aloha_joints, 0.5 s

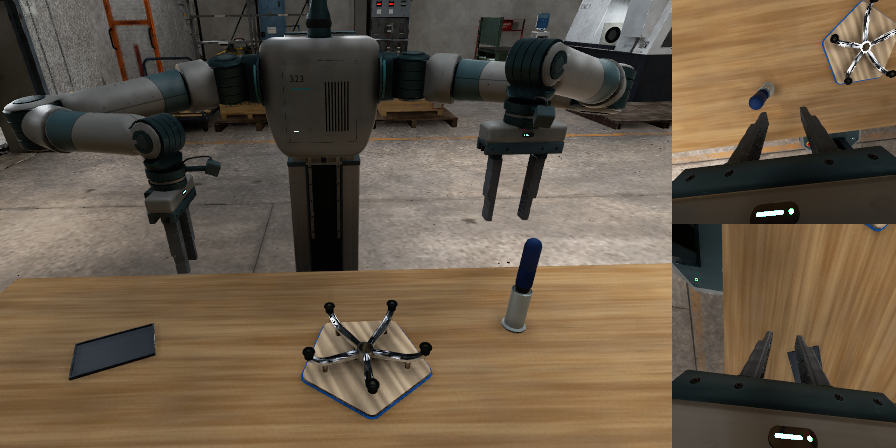R joints 79 57 -83 127 -96 91 -21, 480 -278 148, 0 1 -100, 100 0 0, 40. L joints 87 61 -74 118 -85 102 -123, 516 346 261, 0 0 -100, 0 -100 0, 56. Torso joints 693. Camera 1173 22 586, -89 1 -46, 2 100 -1
[1.525, 1.073, -1.299, 2.054, -1.489, 1.786, -2.154, 0.44, 1.374, 1.002, -1.445, 2.216, -1.683, 1.594, -0.367, 0.31, 0.693]

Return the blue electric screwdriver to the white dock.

done
